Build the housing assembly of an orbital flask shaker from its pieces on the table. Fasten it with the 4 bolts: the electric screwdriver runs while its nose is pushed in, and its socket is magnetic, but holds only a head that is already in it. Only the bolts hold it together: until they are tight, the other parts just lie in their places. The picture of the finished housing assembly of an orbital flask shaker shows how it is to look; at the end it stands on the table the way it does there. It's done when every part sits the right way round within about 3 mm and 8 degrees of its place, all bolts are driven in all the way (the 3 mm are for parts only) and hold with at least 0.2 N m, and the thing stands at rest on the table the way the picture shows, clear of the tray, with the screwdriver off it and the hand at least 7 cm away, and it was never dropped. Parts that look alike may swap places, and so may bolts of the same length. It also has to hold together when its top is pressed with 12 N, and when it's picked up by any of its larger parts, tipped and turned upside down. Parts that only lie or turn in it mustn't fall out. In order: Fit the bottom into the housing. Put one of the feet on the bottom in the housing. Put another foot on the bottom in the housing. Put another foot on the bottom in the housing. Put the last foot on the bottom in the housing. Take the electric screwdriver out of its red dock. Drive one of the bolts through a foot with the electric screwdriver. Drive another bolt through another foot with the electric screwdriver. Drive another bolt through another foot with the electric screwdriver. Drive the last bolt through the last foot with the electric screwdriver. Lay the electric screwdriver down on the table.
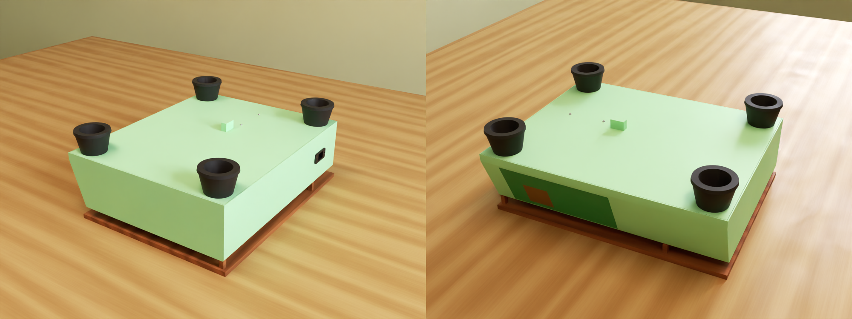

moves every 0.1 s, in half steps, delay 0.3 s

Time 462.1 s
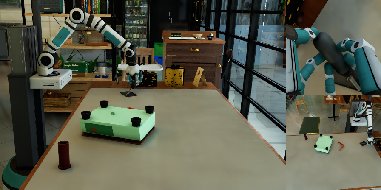C515 R489622785513594532472534410055t500447645i520494646m518520644r478515643l480491645e395508763

R510498489500512500500t499528492
R498498494500502500500t499528492
R488498500501490502500t499528492
R483498506503482505500t499528492m465490480
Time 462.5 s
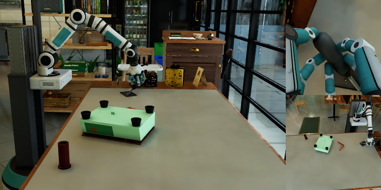C515 R494623782518594529456534417055t500447645i520494646m518520644r477515643l480491645e397509763

R478498507504478507500t499528492
R477498505504478507500t499528492
R477498505503478508500t499528492
R477500505503478508500t499528492
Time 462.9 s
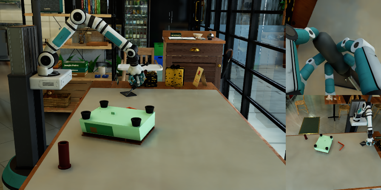C515 R492623783513594532462534414055t500447645i520494646m518520644r477515643l480491645e397509762

R476500503503478508500t499528492
R476500503503478508500t499528492
R476502503503478508500t499528492
R476502503501478509500t499528492
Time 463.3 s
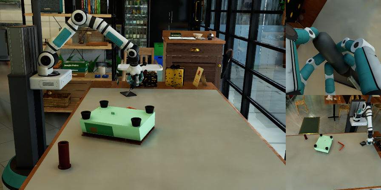C515 R487623785502594535475534410055t500447645i520494646m518520644r477515643l480491645e399511762

R475500502501480509500t499528492r539496482
R476498499501480509500t499528492
R475498497502478511500t499528492
R476500499502478511500t499528492
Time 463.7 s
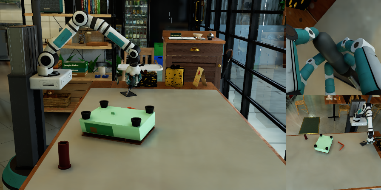C515 R483623787491593535488534407055t500447645i520494646m518520644r478515642l480491645e401512763

R475500497499480510500t499528492l544499463
R476500496498482508500t499528492
R484502494500490504500t499528492
R491502489499496503500t499528492
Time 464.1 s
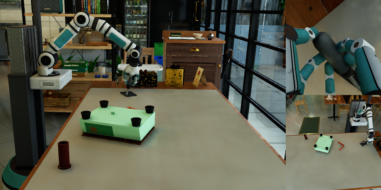C515 R478623787480592534501535406055t500447645i520494646m518520644r478515642l480491645e403514764

R486504490498498497500t499529492
R481504493495496489500t499529492
R473504496493494481500t499529492
R469508496492492477500t499529492
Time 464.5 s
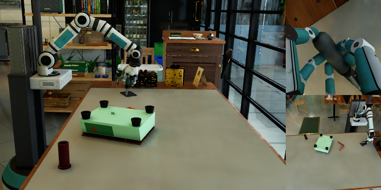C515 R475624787475592532507534406055t500447645i520494646m518519644r478515642l480490645e402514764

R468508494494490475500t499529492
R469508492494490475500t499529492
R473508491495494474500t499529492
R477506491499496472500t499529492
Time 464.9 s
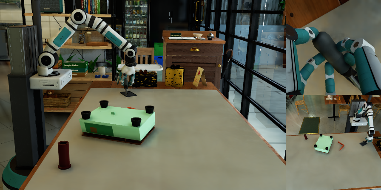C515 R471625787488596526518528406055t500446645i520493646m519519644r478515642l480490645e393506765

R478506492502496473500t499529492r538497483
R480506494503498475500t499529491i456499463
R482504495504498473500t499529491
R484502494507498474500t499529491
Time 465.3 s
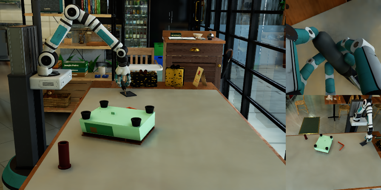C515 R466627787506597524529522407055t500446645i520493646m519519644r478514642l480490645e383500765

R485502491510498475500t499529491
R485502491509498477500t499529491
R491500494506500487500t499529491
R496498498t499529491
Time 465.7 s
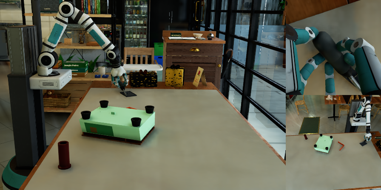C515 R463628787525593528535518408055t500446645i520493646m519519644r478514642l480490645e376497764

R499496503t499529492
R500496504t499529492
R502490503506502501500t499529492r538497483
R502484503508504502500t499529492
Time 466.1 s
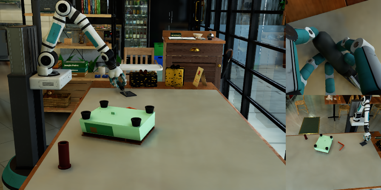C515 R462628787532590530537517409055t500446645i520493646m519519644r478514642l480490645e373496764

R502480503508506502500t499529492
R502480503508506502500t499529492
R501480509507504503500t499529492
R500480514506504501500t499529492
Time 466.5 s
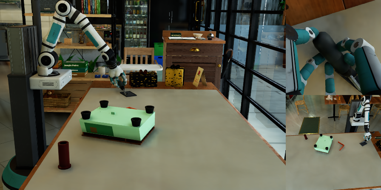C515 R463626788532589533535521409055t500447645i520494646m518519644r478515643l480490645e373496764

R499480520504504500500t499529492
R497482521503504501500t499529492
R498488511t499529491
R498494501502500499500t499529492
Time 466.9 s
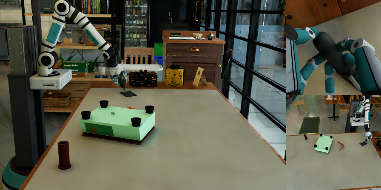C515 R463622791532588536531526409055t500447645i520494646m518519644r478515643l480490645e371495764

R499496498t499529492
Rt499529492
Rt499529491
Rt499529491
